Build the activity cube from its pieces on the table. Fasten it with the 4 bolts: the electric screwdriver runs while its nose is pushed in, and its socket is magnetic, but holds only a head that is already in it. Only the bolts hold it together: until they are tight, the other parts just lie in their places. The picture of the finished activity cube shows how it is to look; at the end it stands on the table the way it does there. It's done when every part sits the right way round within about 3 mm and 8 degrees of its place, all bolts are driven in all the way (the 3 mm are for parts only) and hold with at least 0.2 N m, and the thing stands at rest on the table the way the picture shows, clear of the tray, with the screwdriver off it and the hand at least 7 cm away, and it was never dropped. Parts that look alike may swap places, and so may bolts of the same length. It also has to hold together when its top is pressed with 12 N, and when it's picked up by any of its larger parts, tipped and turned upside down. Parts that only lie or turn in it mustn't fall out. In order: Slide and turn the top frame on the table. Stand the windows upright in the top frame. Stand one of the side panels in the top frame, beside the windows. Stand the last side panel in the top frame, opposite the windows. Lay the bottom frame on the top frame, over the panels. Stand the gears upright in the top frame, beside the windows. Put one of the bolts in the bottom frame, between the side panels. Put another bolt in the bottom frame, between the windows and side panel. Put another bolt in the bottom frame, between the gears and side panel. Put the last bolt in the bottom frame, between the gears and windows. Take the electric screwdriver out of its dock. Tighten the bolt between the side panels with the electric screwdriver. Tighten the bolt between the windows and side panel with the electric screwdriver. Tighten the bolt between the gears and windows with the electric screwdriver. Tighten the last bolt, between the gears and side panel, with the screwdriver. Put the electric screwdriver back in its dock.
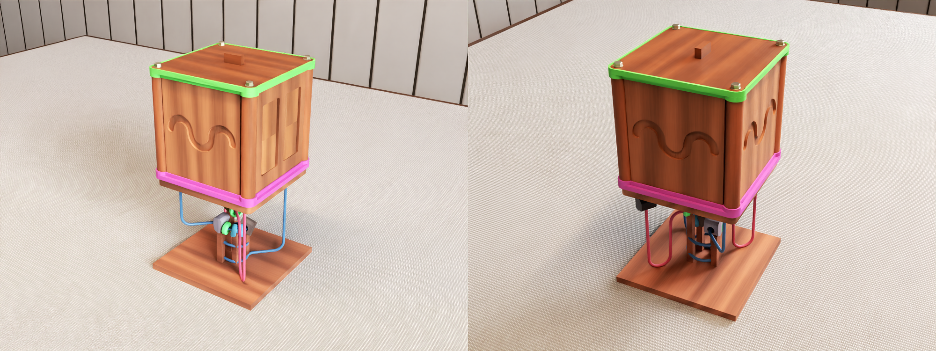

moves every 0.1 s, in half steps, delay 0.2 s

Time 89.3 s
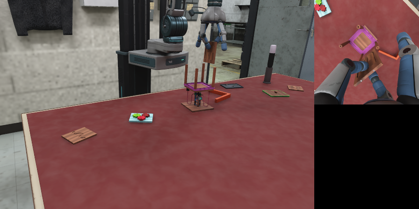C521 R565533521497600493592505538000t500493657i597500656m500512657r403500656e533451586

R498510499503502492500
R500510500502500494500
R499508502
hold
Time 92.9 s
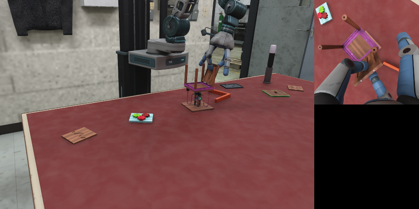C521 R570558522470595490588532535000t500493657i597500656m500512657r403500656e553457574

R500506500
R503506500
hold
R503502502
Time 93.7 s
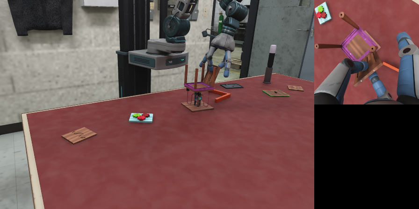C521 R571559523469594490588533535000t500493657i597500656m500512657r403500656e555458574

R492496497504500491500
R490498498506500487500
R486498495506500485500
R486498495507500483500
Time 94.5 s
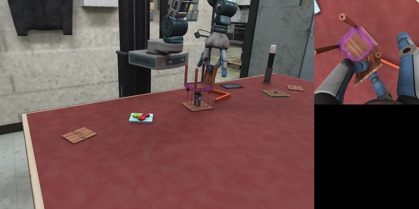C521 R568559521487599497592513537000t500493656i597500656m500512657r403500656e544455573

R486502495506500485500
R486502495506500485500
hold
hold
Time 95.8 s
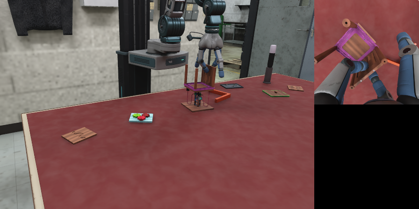C521 R565559520501600502593499538001t500492657i597500656m500512658r403500656e536454571

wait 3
Rt500498500m500502500
hold
Rt500497500i505500498m500501500r495500498
Rt500497500i515500491m500499500r484500491
Rt500496501i515500491m500500499r482500489
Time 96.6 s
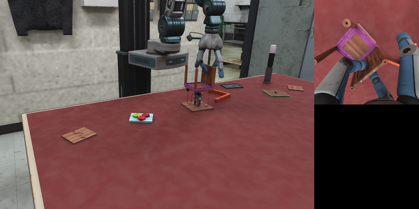C521 R565560520501600502593499538008t500489657i597500656m500516658r403500656e536454571

R502498501t500496501i514500490m500501500r483500489
Ri513500490m500501500r488500491
R503500500t500499500i510500492r492500493
Rr495500496
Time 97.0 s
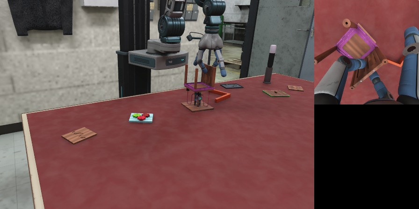C521 R565559520501600502593499538012t500485658i612500647m500516657r385500646e536454571

Ri504500497
R500496500
R499490502r499500499
R500484500
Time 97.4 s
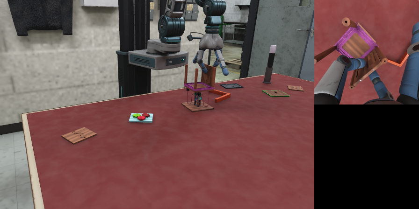C521 R566559520501600502593499538013t500484658i623500639m500516657r377500639e536454571

R500478500
R500470500
R500460500
R500456500
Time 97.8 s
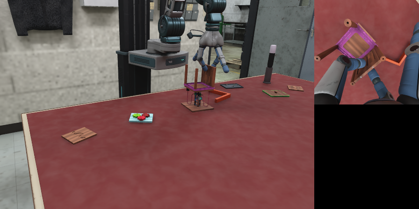C521 R566556520501600502593499538013t500484658i624500638m500516657r376500639e535454572

R500454500
R500458500
R500466500
R500478500
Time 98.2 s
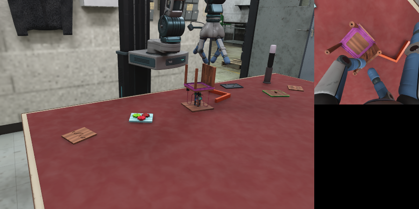C521 R566547520501600502593499538013t500484658i624500638m500516657r376500638e533453576

R500490500
hold
hold
hold
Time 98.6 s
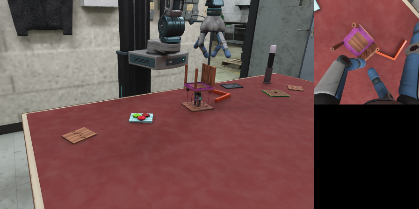C521 R566542520501600502593499537013t500484658i624500638m500516657r376500638e532452578

Re487500494
hold
hold
hold
hold
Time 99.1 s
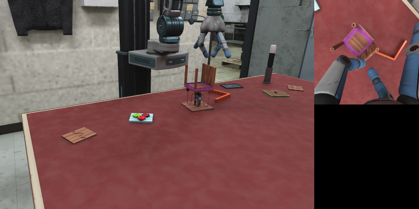C521 R566542520501600502593499537013t500484658i624500638m500516657r376500638e531452577

hold
hold
hold
hold
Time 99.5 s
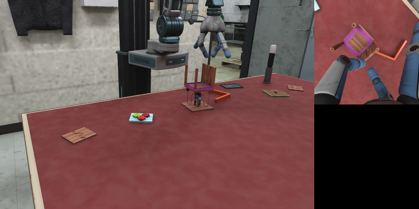C521 R566542520501600502593499537013t500484658i624500638m500516657r376500638e531452577

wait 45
R497500498 B501500494
R487500494500504500500 B504500484
R474500484500508500500 B506500471
R463500479501510498500 B508500461
R458500480501510498500 B511500451
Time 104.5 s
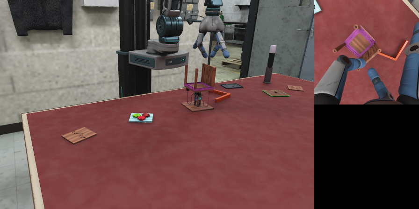C521 R563542518501600502594499535013t500484658i624500638m500516657r376500638e529452576

R460500484500508500500 B513499443
R463500486500508500500 B514499436
R466500493500508500500 B515499432
R473500496500506500500 B516499428
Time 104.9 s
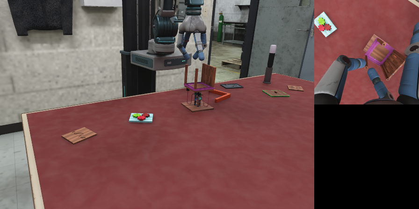C521 R539542504502600502599498514013t500484658i624500638m500516657r376500638e520452567

R481500496500504500500 B517499425
R484500498 B517499424
R490500500500502500500 B517499425
B516499428
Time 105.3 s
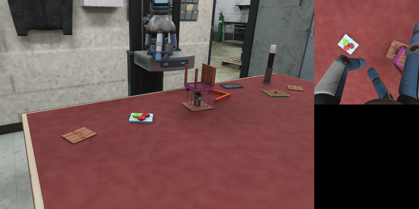C521 R507542493502600502599498487013t500484658i624500638m500516657r376500638e506452559

R506500499 B515499433
R514500498499496502500 B513499439
R522500496499494502500 B512499447
R529498494500494500500 B510499456
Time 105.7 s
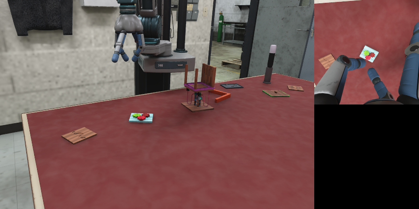C521 R477542489503600501593498464013t500484658i624500638m500516657r376500638e492452554

R534500490500492500500 B508499467
R540500489500492500500 B505500478
R544498487500490500500 B503500488
R544498487500490500500
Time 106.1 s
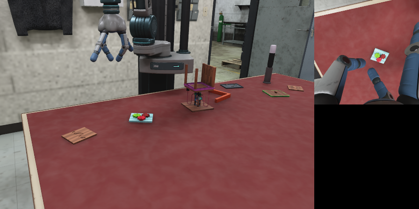C521 R465542488502600501590498456013t500484658i624500638m500516657r376500638e485452552

R537500489500492500500
R526500494500494500500
R515500496
hold
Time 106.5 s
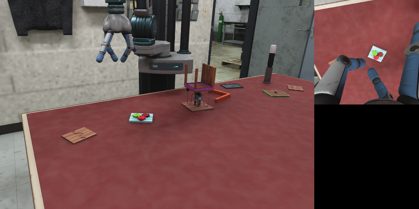C521 R471542486502600501592498460013t500484658i624500638m500516657r376500638e487452551

hold
hold
hold
hold
hold
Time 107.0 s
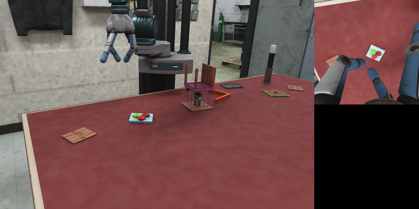C521 R473542485502600501592498461013t500484658i624500638m500516657r376500638e488452550

hold
R500500500500502500500
R500498497500508500500
R498498496500518500500
R495498494502532501500
R491496489502542501500t500491500m500508500
R489496485502550501500t500479500m500520500
